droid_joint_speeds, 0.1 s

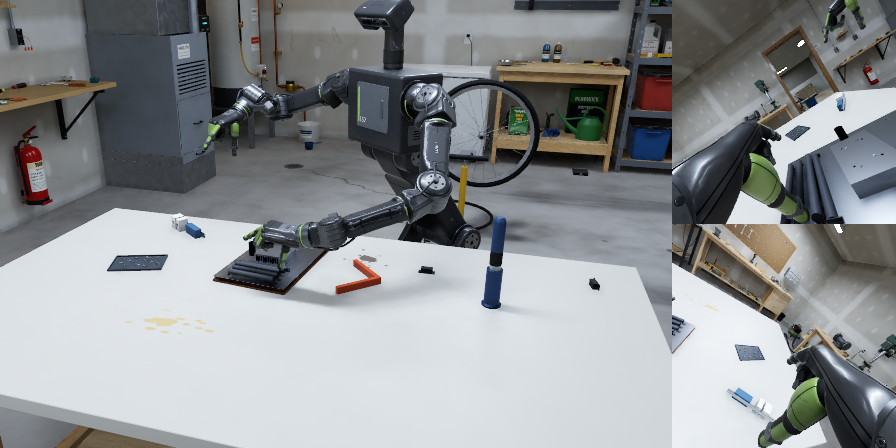R joints 44 61 -37 122 45 -61 37, 520 -239 1018, 33 9 -94, 91 24 34, 72, tips 15 -12 123, 15 106 123, 6 43 75, -10 40 66, -21 39 59. L joints 41 41 -46 63 133 -43 -82, 599 201 847, 30 -53 -80, -52 61 -60, 71, tips 15 12 123, 15 -105 124, 6 -43 75, -10 -40 66, -21 -39 60. Torso joints 424. Base. Camera 1229 1495 1476, -52 -78 -36, -83 55 0

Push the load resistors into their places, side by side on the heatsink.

[0.00, 0.00, 0.00, 0.00, 0.00, 0.00, 0.00, 0.25, 0.000, 0.000, 0.000, 0.000, 0.000, 0.000, 0.000, 0.000, 0.000, 0.000, 0.000, 0.000, 0.000, 0.000, 0.000, 0.53, 0.09, -0.66, 0.15, -0.65, 0.13, 0.86, 0.26, 0.000, 0.000, 0.000, 0.000, 0.000, 0.000, 0.000, 0.000, 0.000, 0.000, 0.000, 0.000, 0.000, 0.000, 0.000, 0.000, 0.000, 0.000, 0.00]
